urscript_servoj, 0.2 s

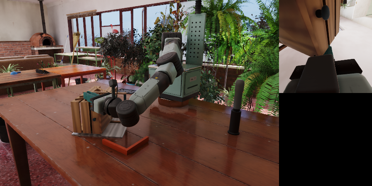R joints -40 103 -65 40 -20 88 -66, 608 -19 935, 9 -99 12, 100 8 -4, 6. Camera 1039 683 1165, -70 -66 -27, -68 73 -1
servoj([-0.6896, 1.7956, -1.1295, 0.6985, -0.3544, 1.5372, -1.1552])
rq_move(238)

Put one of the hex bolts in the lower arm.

rq_move(254)
